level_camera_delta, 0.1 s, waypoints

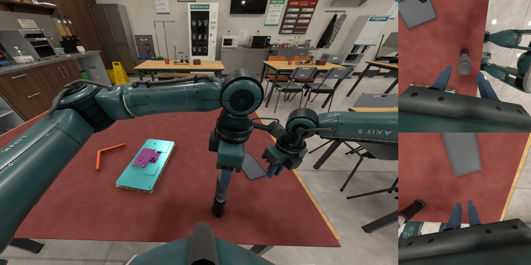R 257 393 278, 1 100 1, 96 -1 27, 16. L 68 289 209, 0 100 -1, -23 -1 -97, 58. Base. Camera 524, 0 61 79, 100 0 0

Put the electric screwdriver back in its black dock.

R499500501500500500500 L500493500500500499500 B500500500
